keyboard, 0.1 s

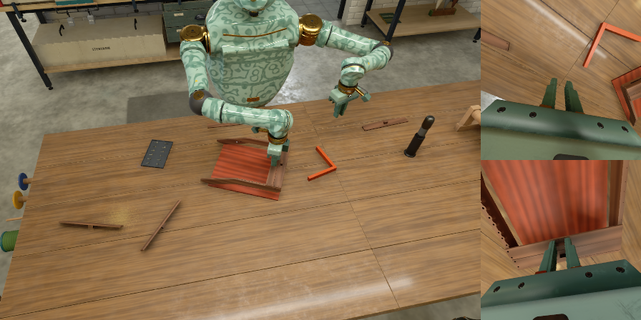R 133 979 818, 1 100 0, 25 0 97, 17. L 397 906 1006, 0 100 0, -87 0 -49, 17. Base. Camera 1068, 0 77 64, 100 0 0

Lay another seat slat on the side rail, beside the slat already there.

R> f1 s1 z15
